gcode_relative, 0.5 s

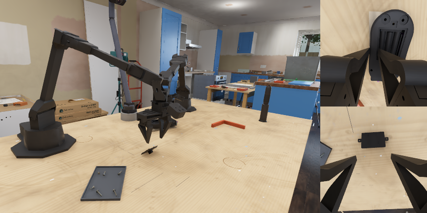R 420 -226 74, 0 0 -100, 4 100 0, 66. L 256 13 45, 1 1 -100, -93 37 -1, 15. Camera 836 -689 337, -64 74 -23, 75 66 4

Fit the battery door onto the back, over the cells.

T1 G91 G1 X0.0 Y0.0 Z0.0 A0.0 B0.0 C0.0 S65.3
T2 G91 G1 X-0.1 Y0.6 Z3.7 A0.3 B0.2 C0.1 S30.4
